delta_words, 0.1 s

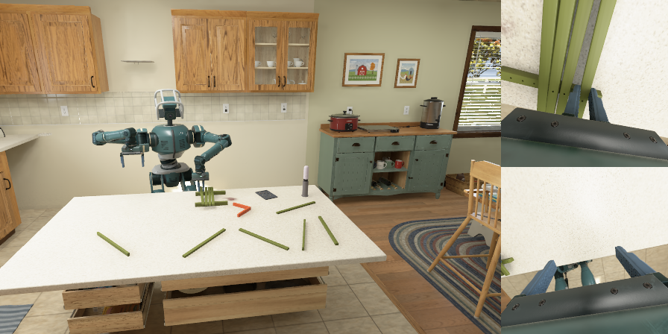R -749 558 1911, 0 100 -1, -99 0 -15, 110. L -337 759 2002, -1 100 2, -98 0 -20, 17. Base. Camera 1568, 0 29 96, 100 0 0

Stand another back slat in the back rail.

R right 0 L right 1 down 4 tipaway 0 close 17 B500500500
